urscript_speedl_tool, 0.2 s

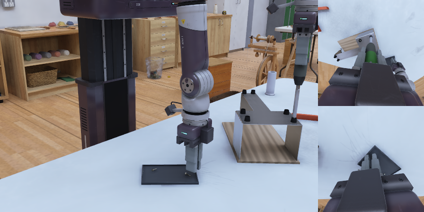R 93 431 792, 0 100 0, -60 0 -80, 9. L 386 170 902, 3 100 -2, -52 0 -86, 32. Base. Camera 1231, 0 32 95, 100 -1 0

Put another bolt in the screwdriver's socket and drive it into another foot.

speedl(in_tool([0.000, 0.000, 0.000, 0.00, 0.00, 0.00]), a=5) # right
rq_move(229) # right
speedl(in_tool([0.002, -0.006, -0.004, 0.00, 0.00, 0.00]), a=5) # left
rq_move(195) # left
set_base([0.000, 0.000, 0.00])
